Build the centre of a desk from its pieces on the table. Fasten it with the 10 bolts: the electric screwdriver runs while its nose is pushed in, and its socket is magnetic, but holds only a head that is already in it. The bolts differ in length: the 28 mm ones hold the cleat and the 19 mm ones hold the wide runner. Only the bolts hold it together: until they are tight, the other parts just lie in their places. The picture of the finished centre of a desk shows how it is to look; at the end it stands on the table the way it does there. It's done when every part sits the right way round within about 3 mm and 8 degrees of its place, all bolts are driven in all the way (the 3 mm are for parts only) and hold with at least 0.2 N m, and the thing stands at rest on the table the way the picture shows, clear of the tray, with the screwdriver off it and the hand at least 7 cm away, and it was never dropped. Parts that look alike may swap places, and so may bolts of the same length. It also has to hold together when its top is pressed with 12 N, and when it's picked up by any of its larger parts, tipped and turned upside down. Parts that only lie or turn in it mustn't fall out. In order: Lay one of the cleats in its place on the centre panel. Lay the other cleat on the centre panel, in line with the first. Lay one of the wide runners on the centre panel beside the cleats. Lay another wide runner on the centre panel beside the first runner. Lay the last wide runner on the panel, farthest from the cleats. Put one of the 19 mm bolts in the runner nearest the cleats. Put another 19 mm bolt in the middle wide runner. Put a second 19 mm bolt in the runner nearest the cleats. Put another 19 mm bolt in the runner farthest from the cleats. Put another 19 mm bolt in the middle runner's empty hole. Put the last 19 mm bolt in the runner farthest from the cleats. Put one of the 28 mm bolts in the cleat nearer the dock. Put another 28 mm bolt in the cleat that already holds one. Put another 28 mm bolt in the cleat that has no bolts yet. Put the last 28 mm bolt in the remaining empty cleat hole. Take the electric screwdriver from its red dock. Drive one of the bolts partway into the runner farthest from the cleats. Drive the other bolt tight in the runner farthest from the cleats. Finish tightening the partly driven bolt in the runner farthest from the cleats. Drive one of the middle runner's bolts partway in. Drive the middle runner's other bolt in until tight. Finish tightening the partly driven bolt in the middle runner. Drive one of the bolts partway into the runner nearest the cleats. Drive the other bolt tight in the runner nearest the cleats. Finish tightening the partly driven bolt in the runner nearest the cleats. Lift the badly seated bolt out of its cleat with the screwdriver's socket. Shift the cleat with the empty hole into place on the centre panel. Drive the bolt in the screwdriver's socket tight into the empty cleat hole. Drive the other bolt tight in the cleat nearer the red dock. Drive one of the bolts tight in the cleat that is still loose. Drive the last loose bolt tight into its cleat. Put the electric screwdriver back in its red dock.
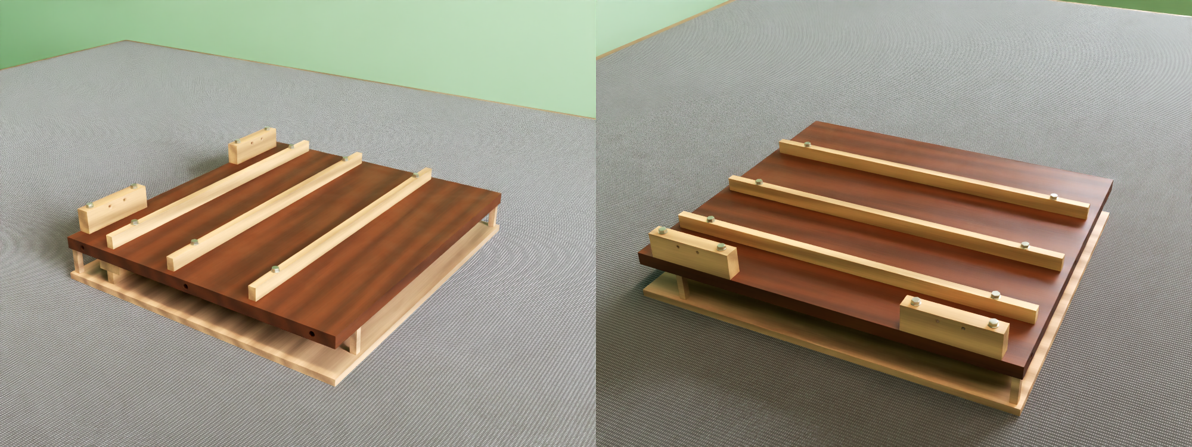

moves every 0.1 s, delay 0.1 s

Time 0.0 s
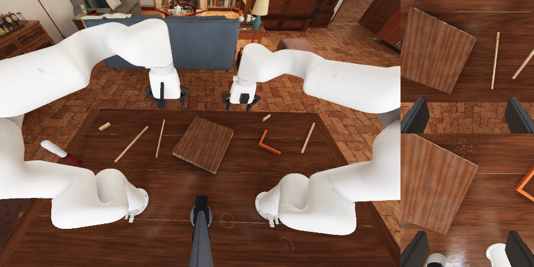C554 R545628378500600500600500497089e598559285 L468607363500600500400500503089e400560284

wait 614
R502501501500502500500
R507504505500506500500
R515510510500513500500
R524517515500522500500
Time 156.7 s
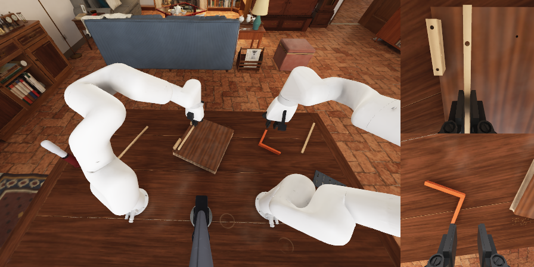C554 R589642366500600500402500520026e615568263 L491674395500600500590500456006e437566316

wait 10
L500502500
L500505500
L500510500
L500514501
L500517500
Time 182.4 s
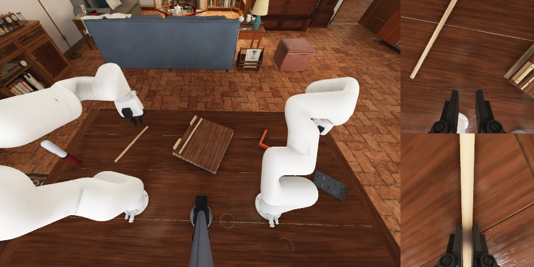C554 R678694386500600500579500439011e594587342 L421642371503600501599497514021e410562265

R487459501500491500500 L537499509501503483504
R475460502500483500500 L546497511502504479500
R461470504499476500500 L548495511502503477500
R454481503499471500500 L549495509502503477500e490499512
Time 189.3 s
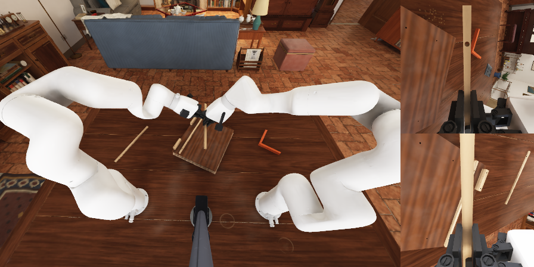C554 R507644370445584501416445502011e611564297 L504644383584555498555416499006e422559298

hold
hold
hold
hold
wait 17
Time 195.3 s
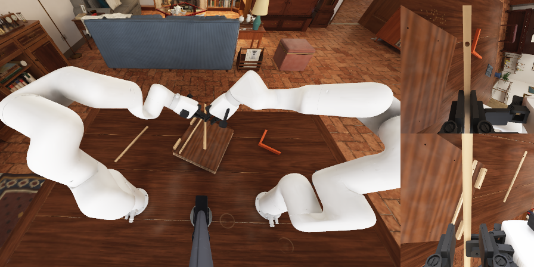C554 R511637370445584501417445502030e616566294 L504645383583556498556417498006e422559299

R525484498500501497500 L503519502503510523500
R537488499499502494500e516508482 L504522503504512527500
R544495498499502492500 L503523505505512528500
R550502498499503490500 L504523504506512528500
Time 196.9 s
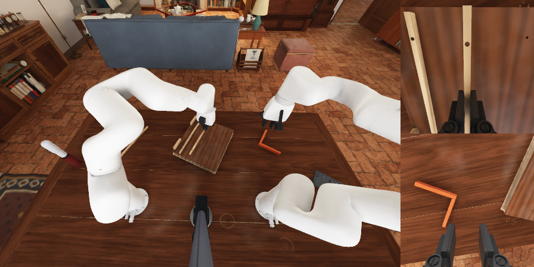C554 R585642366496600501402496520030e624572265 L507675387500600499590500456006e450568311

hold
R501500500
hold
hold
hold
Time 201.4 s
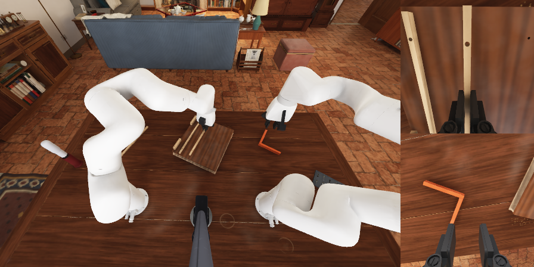C554 R588643366499600500402499520030e623572265 L507677387500600499590500456006e450569311

L499515499
L500511500
L500507501
L501504501500501500500
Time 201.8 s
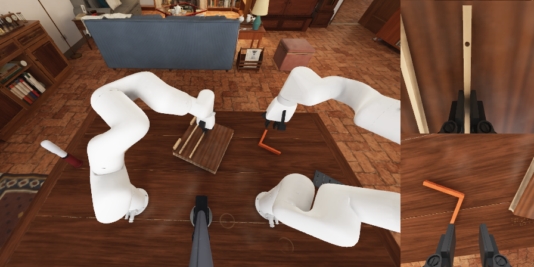C554 R588643366499600500402499520030e623572265 L507683387500600500590500456006e452571313

hold
L500500500
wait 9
L500500499
hold
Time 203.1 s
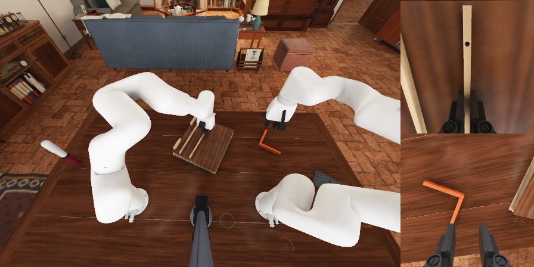C554 R588643366499600500402499520030e623572265 L507684387500600500589500455006e453571313

hold
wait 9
L500501500
hold
hold
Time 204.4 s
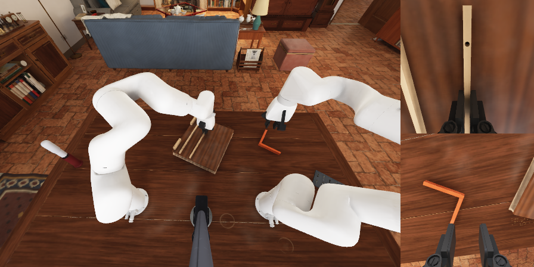C554 R588643366499600500402499520030e623572265 L507685387500600500589500455006e453571313

hold
L500500500
L500501500
hold
hold
hold
hold
L500501500
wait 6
Le489498511
hold
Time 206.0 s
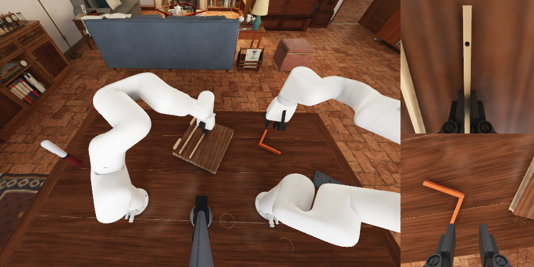C554 R588643366499600500402499520030e623572265 L507685387500600500589500455006e453571313

hold
hold
hold
hold
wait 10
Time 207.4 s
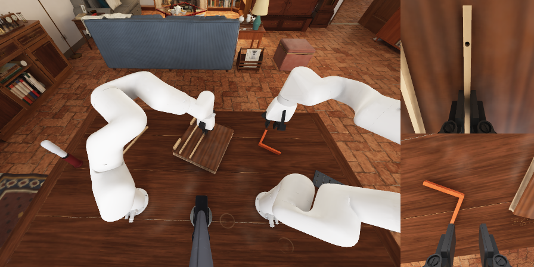C554 R588643366499600500402499520030e623572265 L507685387500600500589500455006e450571316

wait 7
L500501500500500500515
hold
hold
L500501500
hold
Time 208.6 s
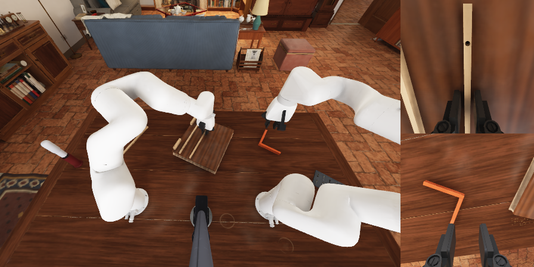C554 R588643366499600500402499520030e623572265 L507685387500600500589500455021e450571316

hold
L500498500
L500493500
L498486500
L492476500
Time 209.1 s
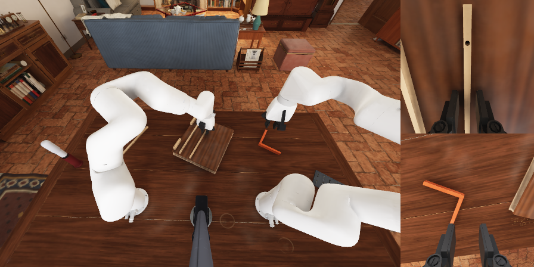C554 R588643366499600500402499520030e623572265 L507684387500600500589500455021e450570315

L484470499500500500503
L473475498
L464483497499500500506
L456491495
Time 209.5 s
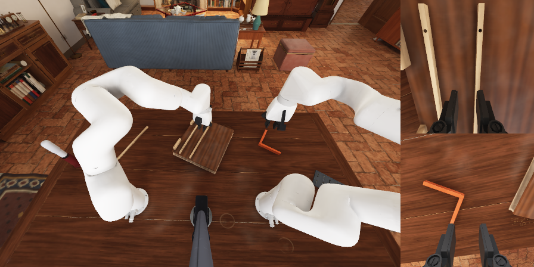C554 R588643366499600500402499520030e623572265 L500673386501600501589500455025e442565310

L453496493
L450500492
L447500495500500501503
L447501495
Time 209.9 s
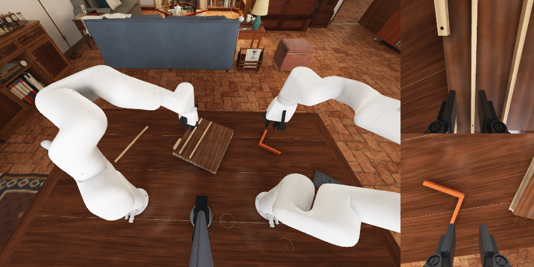C554 R588643366499600500402499520030e623572265 L480671384501600500589500455027e431560304

L449503493
L449502495
L449502496
L449501496
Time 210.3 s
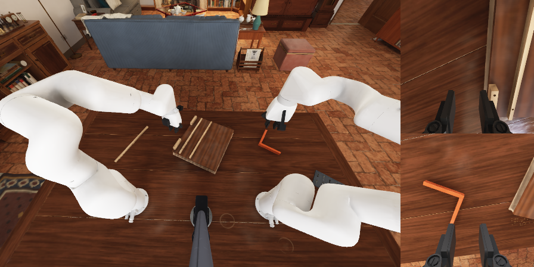C554 R588643366499600500402499520030e623572265 L458672382500600500589500455030e421558297

L451500496
L448500495
L449501494
L447502494
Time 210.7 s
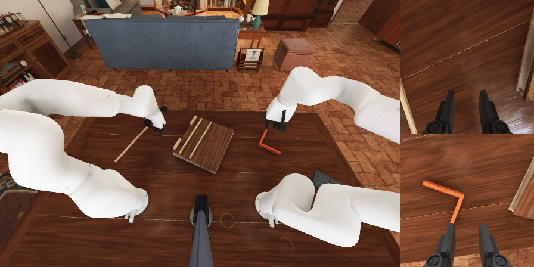C554 R588643366499600500402499520030e623572265 L436672380500600500589500454030e413558291

L448502494e487501490
L449501495
L448500496500500500500
L452502495
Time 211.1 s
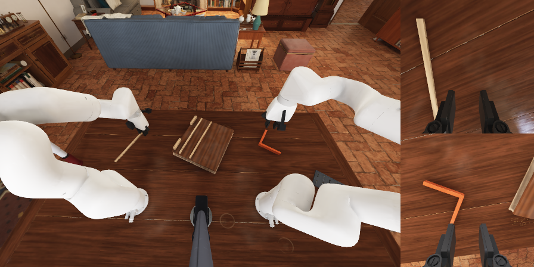C554 R588643366499600500402499520030e623572265 L413673377500600500589500455030e408559286

L455503495
L467502496
L478500498
L491500499
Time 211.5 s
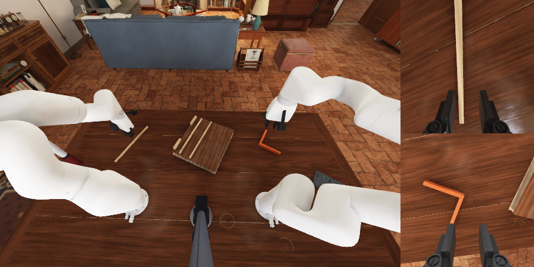C554 R588643366499600500402499520030e623572265 L394673375501600500589499455030e407559285

hold
hold
hold
hold
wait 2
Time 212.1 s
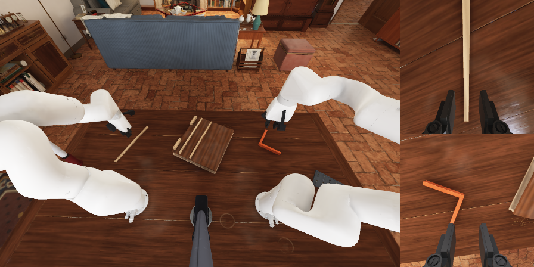C554 R588643366499600500402499520030e623572265 L392673375500600500589500455030e407559285

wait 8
L500505501
L500511501
L500522500
L499532500
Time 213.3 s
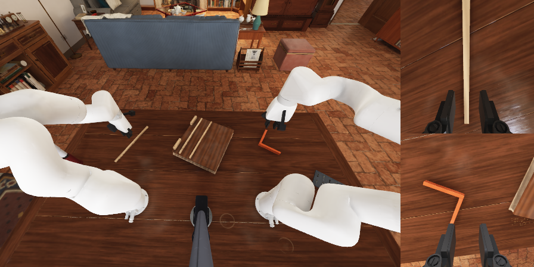C554 R588643366499600500402499520030e623572265 L392676375500600500589500454030e408559287

L500535500
L499530502
L499525501
L499520500
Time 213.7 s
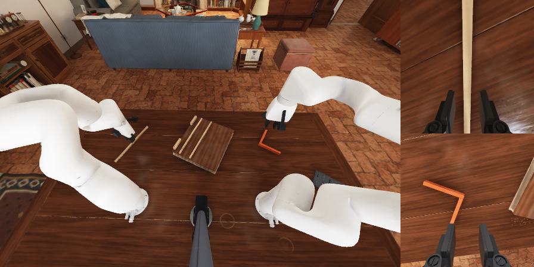C554 R588643366499600500402499520030e623572265 L391689375500600500589500455030e415559302

L499514500
L501509500
L501504501
hold
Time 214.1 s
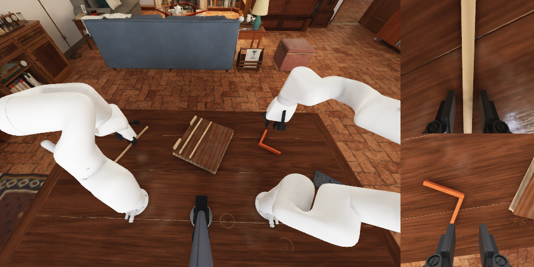C554 R588643366499600500402499520030e623572265 L391696375500600500589500454030e420561310

L500500500
L500500500500500500470
hold
hold
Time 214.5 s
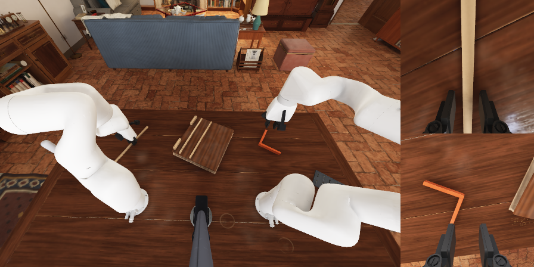C554 R588643366499600500402499520030e623572265 L391696376500600500589500455027e420561310

hold
hold
hold
hold
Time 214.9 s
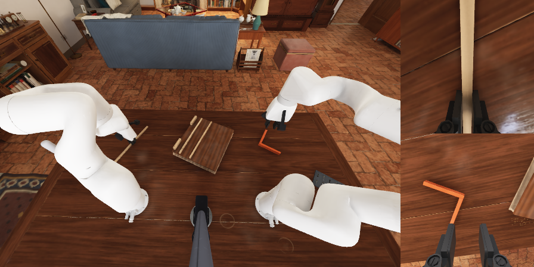C554 R588643366499600500402499520030e623572265 L391696376500600500589500455011e420561310

hold
hold
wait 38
R497500501 L500498500
R489498502500501502500 L500490500
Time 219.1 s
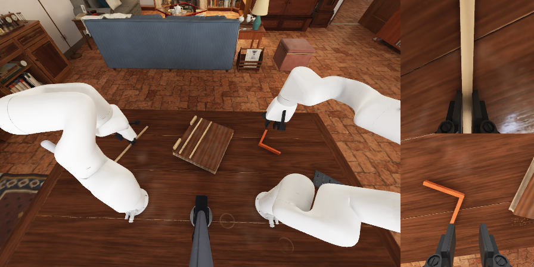C554 R588643366499600500402499520030e623572265 L391696376500600500589500455010e420561310

R478496503501503506503 L502479500500499500500
R465493504503505510503e506503503 L506467499500496501500
R456492504504506512503 L511461498500491503500
R451490506504506513497 L516463500500484505500
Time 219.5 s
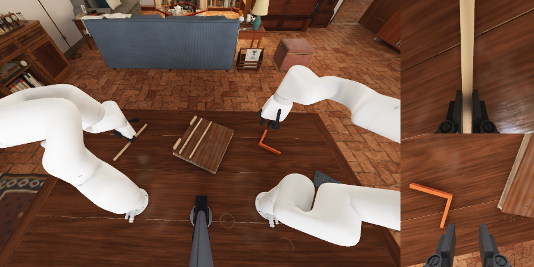C554 R579641367491600502403491524031e623572267 L393687375499600501590501457010e414559299

R448489507505506515500e505502507 L522470501501477507500
R447489506505506515500 L527478502501472509500
R446488506505507515500 L531483502500469510500
R446489506506507514500e501499510 L532486500499468510500
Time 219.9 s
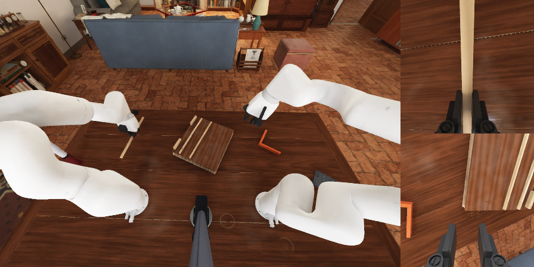C554 R557636370472595510410470532028e624572270 L402674376489599501599511488010e408559285

R449490507506506514500 L533488500498468510500
R452490507505505512500 L533491501496468510500
R456492507504504509500 L534492502495468509500
R462496508503503506500 L535490501494468509500
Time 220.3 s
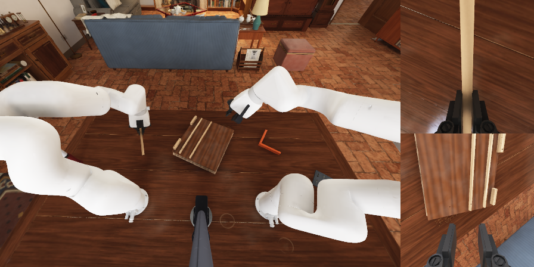C554 R535631373456587520421452537028e623570275 L416669376476597490590526535010e414558290

R471499510502502504500 L537488501493468508500
R481500508 L538488501492468507500
R490500505501500501500e496498509 L536488501491468506500
R496500503 L537488500490468505500
